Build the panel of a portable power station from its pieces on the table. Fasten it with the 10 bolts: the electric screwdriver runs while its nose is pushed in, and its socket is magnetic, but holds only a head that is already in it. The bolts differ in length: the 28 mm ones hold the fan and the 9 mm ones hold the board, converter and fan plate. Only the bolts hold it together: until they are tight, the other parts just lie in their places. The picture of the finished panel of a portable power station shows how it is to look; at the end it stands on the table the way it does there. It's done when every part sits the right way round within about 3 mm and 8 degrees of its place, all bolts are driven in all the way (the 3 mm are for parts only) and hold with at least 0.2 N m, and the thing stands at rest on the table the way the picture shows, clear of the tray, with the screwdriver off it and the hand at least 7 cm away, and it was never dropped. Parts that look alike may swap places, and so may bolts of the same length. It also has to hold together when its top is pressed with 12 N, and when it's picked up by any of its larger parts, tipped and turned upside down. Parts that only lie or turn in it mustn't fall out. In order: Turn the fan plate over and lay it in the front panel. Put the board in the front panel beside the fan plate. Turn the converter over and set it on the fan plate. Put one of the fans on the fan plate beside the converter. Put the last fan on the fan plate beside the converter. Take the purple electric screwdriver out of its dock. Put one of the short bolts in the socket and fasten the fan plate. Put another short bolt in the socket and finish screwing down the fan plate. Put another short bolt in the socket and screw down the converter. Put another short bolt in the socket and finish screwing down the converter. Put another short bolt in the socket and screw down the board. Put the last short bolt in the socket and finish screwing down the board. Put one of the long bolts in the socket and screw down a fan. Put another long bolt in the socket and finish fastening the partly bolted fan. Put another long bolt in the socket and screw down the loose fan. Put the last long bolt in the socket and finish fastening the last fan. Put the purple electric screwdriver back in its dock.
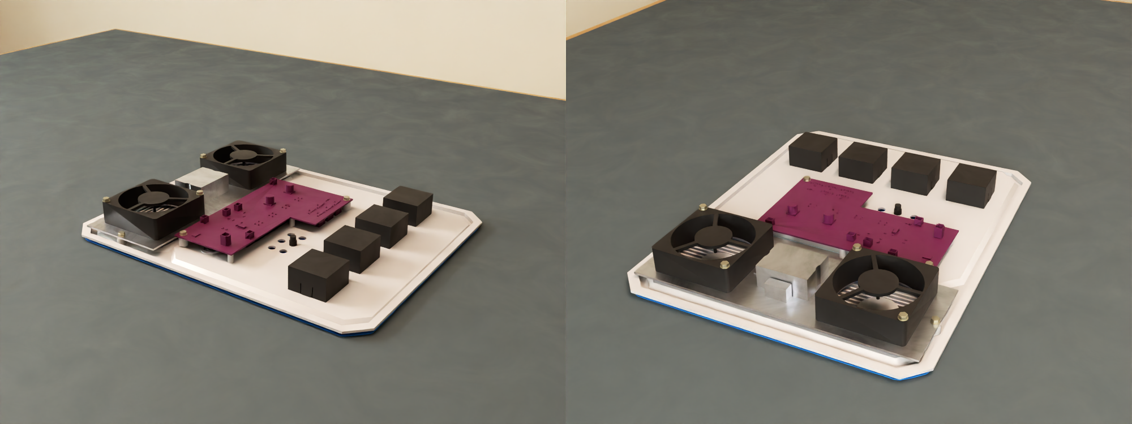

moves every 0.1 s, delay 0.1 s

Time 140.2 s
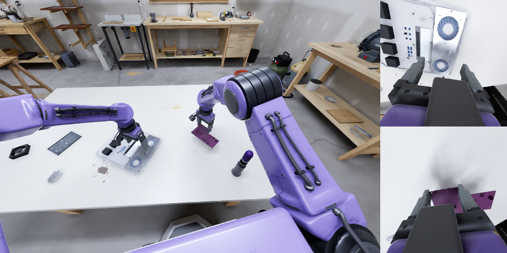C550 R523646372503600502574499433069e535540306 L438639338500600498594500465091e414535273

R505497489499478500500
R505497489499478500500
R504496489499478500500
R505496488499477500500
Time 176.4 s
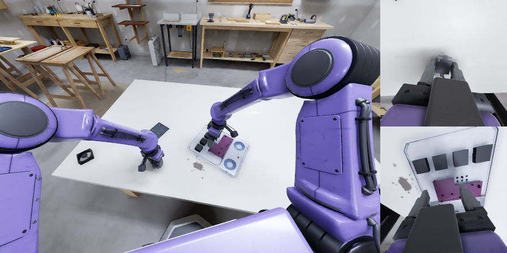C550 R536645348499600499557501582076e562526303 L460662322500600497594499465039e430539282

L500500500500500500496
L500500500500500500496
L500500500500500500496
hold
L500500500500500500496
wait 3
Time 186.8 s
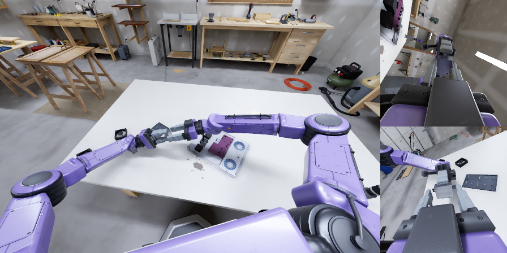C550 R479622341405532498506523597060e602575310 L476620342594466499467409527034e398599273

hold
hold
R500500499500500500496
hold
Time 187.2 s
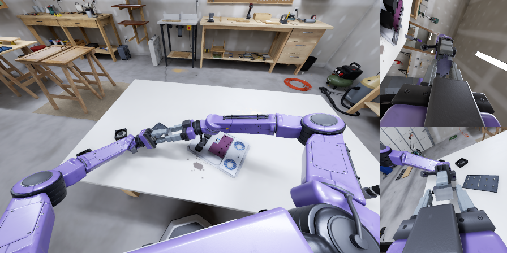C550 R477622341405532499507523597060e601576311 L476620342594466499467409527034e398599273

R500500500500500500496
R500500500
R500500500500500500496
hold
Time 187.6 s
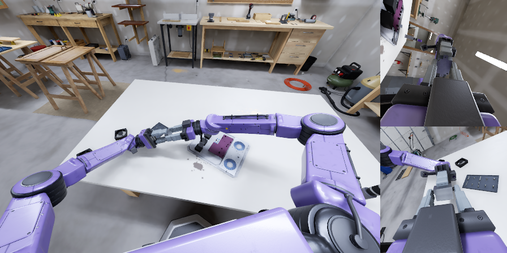C550 R477622341405532499507523597052e601576311 L476620342594466499467409527034e398599273

R500500499500500500496
hold
R500500500500500500496
hold
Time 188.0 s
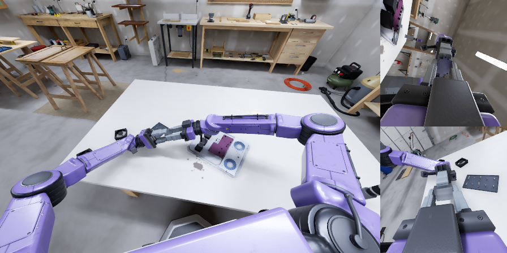C550 R477623341405532499507523597044e601576311 L476620342594466499467409527034e398599273

R500499500500500500496
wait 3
L500500500
hold
L500500500500499500500
hold
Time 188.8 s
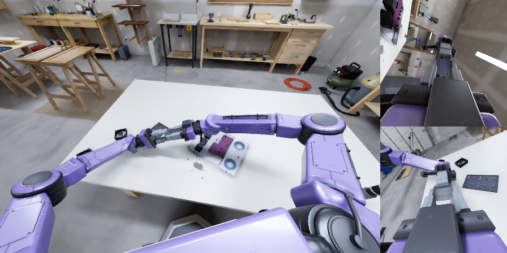C550 R477622341405533499507523597042e601576311 L476620342594465499467409527034e398599273

hold
R500500500500500500500
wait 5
L500500500500500500515
hold
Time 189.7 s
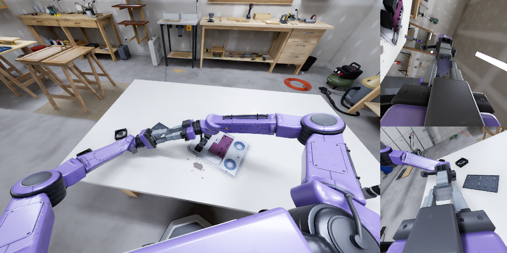C550 R477622341405533498506523597042e601576311 L476620342594465499467409527034e398599272

hold
hold
L497501500
L490504500
L479507500
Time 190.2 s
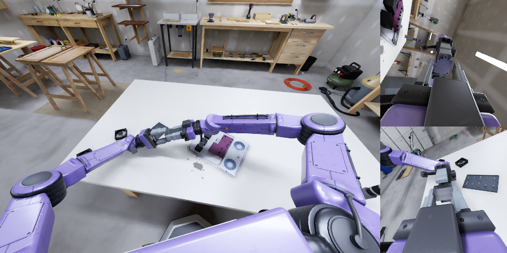C550 R477623341405533498506523597042e601576311 L476620342594465499467409527049e398599272

L468511499
L458513499498499501500
L453514500494496504500
R503501499500500499500 L453512500490493506504
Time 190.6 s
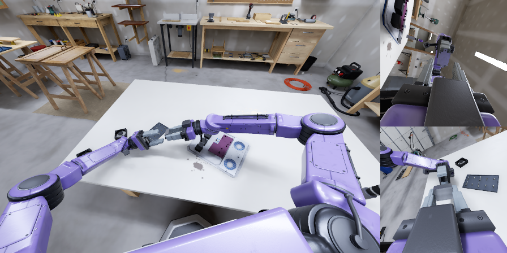C550 R477623341406533498506523597042e601576311 L464624342594466500467410528049e397600270

R511503499499501495500 L457509501487491509500
R523507498498502491500 L463505501485489510503
R535511498498504486500 L467503501484489511500
R544514497497505482500 L469503500484488511505
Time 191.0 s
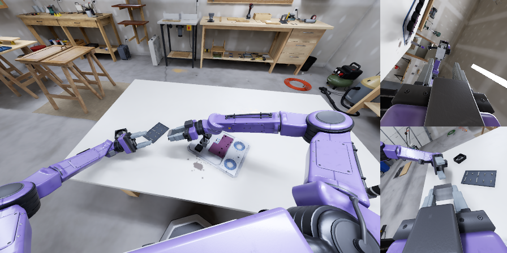C550 R482624341408539499510524597042e602572310 L450627342596478516473412539049e388595263

R548515498497505480500 L470503501484488511500
R550516499496505479500 L469504501484488511504
R551517498496505479500 L469504500483489511500
R552517498496505478500 L468504500483489511500
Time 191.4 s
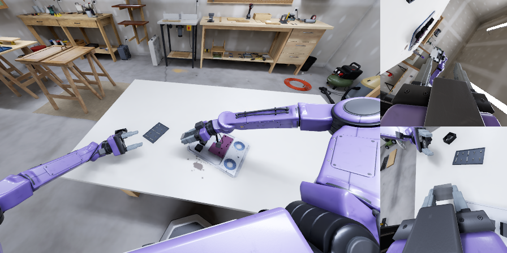C550 R499629340419559503521524595042e606557304 L439629343594495533477418553056e380587254

R553516498496505478500 L469504500483489511500
R553516498496505478500 L469504500484488511504
R553515497496505478500 L468505499484488511500e491484478
R553515497496505478500e481463487 L468505499484488511500
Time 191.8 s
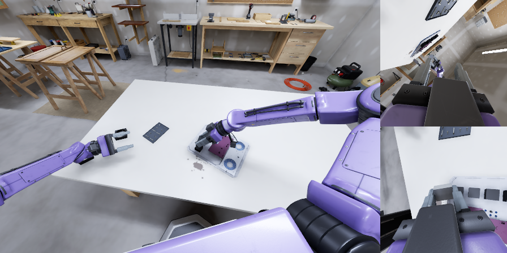C550 R517635339437577504533521592042e604542298 L427631343588515545479428566060e375579246

R553514496496506478500 L467504499484489511500e494483482
R554515496496506479500e476472489 L468505498484489511505
R554513498497505479500 L468503499484489511500e498478490
R554515498497505479500 L468506498483488511500
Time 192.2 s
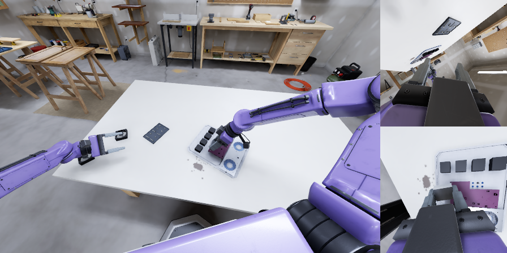C550 R536640338459591504544516589042e598531295 L416634343578536551478439576065e373575239

R553513498497505478500 L467503498483488511500
R553514497496505478500 L467505497483488511504
R552514496496505478500 L467504497483489511500
R547516496497505481500 L467504497483489511500
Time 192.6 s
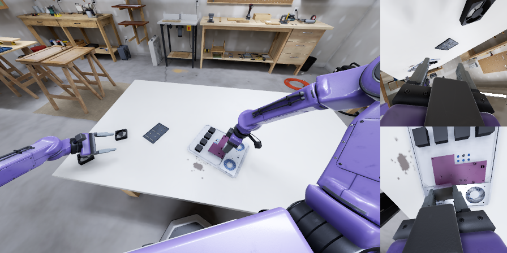C550 R554645337483599502552507585042e588524294 L404635342564556552473452584069e372567237

R536520497498504485500 L467504497483489511500
R523523498498502491500 L467504496484489511504
R512523500499501495500 L466504496484489512500
R505518500 L465503496483488512500
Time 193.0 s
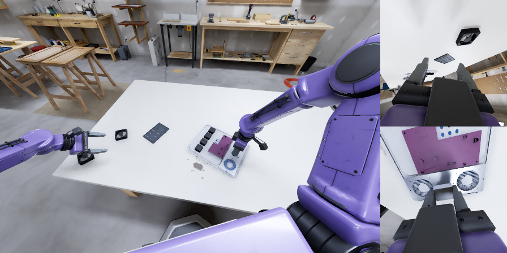C550 R566652336499600500556501583042e578523298 L392637340549573547466466588073e374559239

L466503496483488512500
R500503500 L466502495483488511504
L466502494483489511500
L466502494483489511500
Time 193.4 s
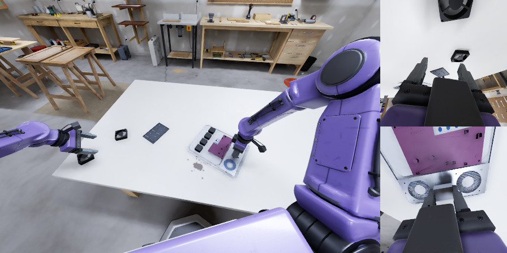C550 R567656336501600500556500583042e576526301 L379638338532587537457479588077e379550245

L467502494483489511500
L467502494483489512504
L467501494483489512500
L469501494484489511500
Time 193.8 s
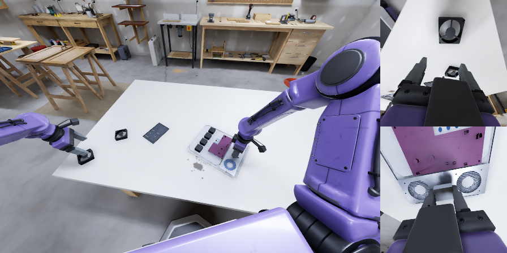C550 R567656336501600500556500583042e576526301 L367639336516597521447491584081e386545254

L472502494485490510500
L477502495488492508504
L483501497492494506500
L491500498495497503500
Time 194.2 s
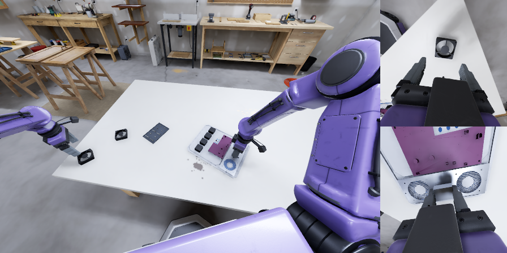C550 R567656336500600500556500583042e576526301 L357640334503600505438498578085e392547264

L496499499
L499500499499500501500
hold
hold
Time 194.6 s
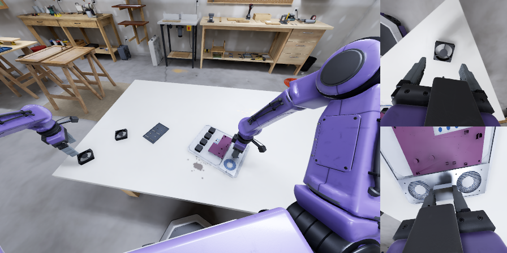C550 R567656336500600500556500583042e576526301 L355640333501600502436500577085e393548266

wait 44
R500501499
R499503499501500500500
R499505499
R499506499
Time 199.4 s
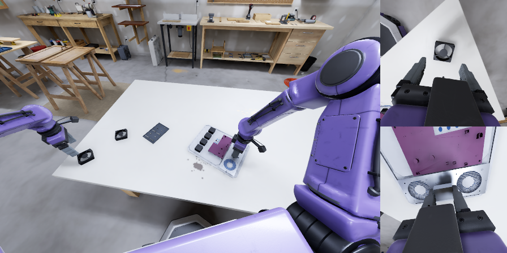C550 R567656336500600500556500583042e575526301 L355640334501600502436499577085e393548266

R499506500
R500505500
R500504500
R501503499
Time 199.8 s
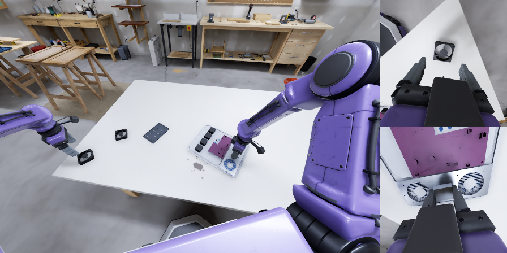C550 R566658336500600501556499583042e575528303 L355640334501600502436499577085e393548266

hold
R500502500
R500502500
hold
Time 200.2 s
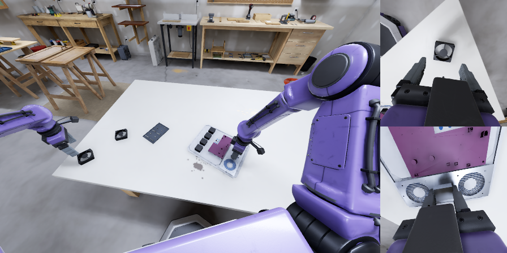C550 R567659336500600501556499583042e574528303 L355640334501600502436499577085e393548266

hold
hold
hold
R500500500
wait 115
R500500500500500500515
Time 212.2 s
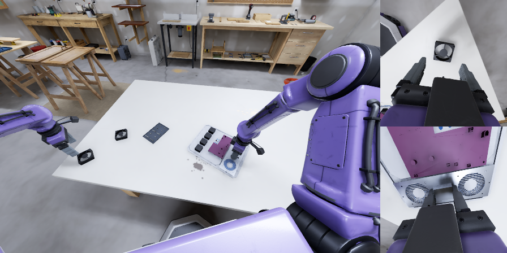C550 R567660336500600501556499583042e574529304 L355640334501600502436499577085e393548266

R500500500500500500507
hold
hold
hold
R500494499 L500505500
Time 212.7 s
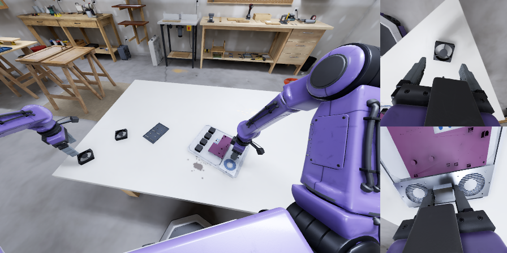C550 R567660336500600501556499583049e574529304 L355640334501600502436499577085e393548266

R500486499 L500515500
R500475500e506485481 L500526500e497517504
R500468500 L499534500
R500467500 L499533500
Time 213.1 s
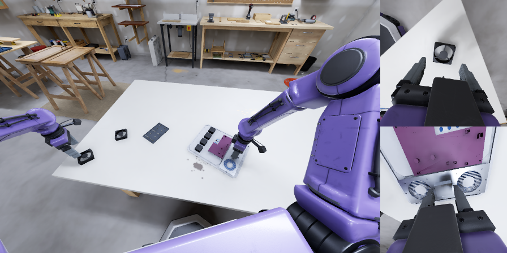C550 R567654336500600501556499583049e575525301 L355645334501600501436500577085e393550267

R500472500 L500526499
R500482500 L501516500
hold
L500502501
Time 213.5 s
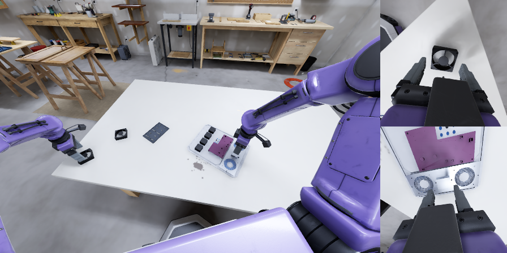C550 R567644336500600501556499583049e578519293 L355654333501600501436500577085e393556269

R500500500
hold
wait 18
L500501500
L500507500
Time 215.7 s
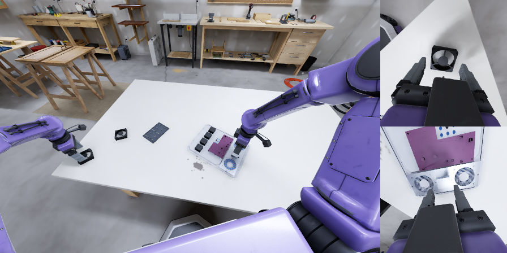C550 R566644336500600501556499583049e578519293 L355654334501600502436499577085e393556269

L501514500500499499500
L501518500
L501517500
L500514500
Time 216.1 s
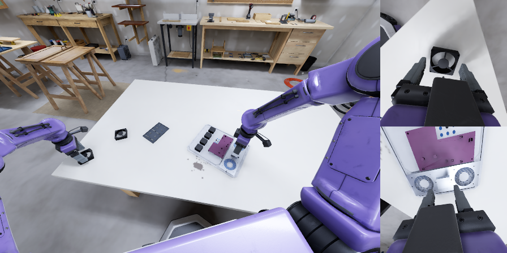C550 R566644336500600501556499583049e578519293 L356658334502600502436500577085e393559270

L501510500
L500506500
hold
hold
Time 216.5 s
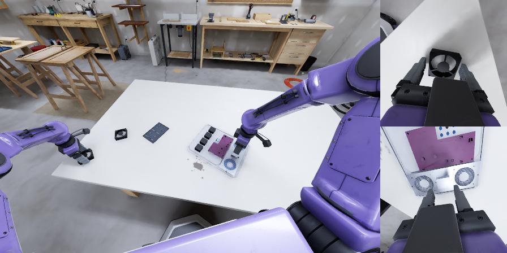C550 R566644336500600501556499583049e578519293 L356662334502600502436500577085e393562271

hold
L500500500500500500496
hold
L501500500500500500496
hold
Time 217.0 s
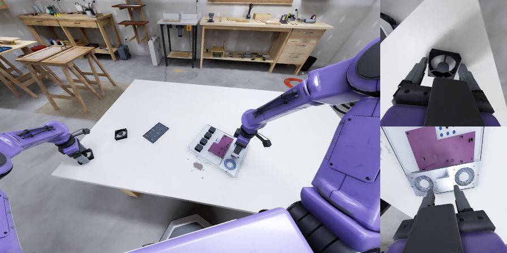C550 R566644336500600501556499583049e578519293 L356662334502600502436500577077e393562271

L500500499500500500496
hold
L500500500500500500496
hold
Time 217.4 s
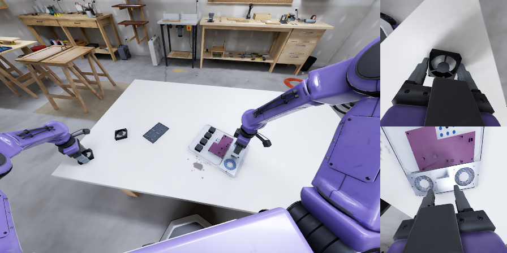C550 R566644336500600501556499583049e578519293 L356662334502600502436500577069e393562271

L500500500500500500496
hold
hold
hold
L500499500500500500496
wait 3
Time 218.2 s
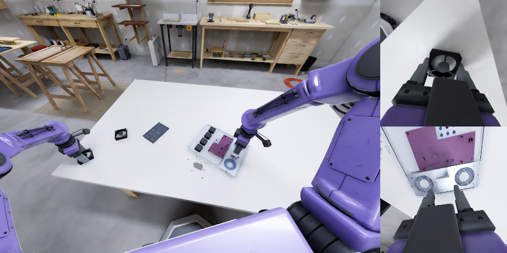C550 R566644336500600501556499583049e578519293 L356662334502600502436500577068e393562271

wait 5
L500499500
L500493500
L501485500
L503473500500501500500
L507465499500503500500
